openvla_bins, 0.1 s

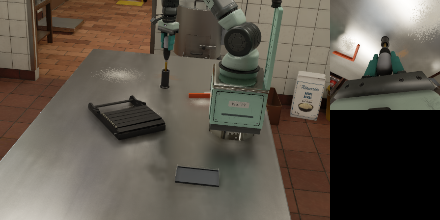R 11 -305 2222, -6 90 42, -73 -33 60, 34. Camera 874, 6 -90 -42

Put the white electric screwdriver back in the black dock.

127 137 132 128 128 128 0
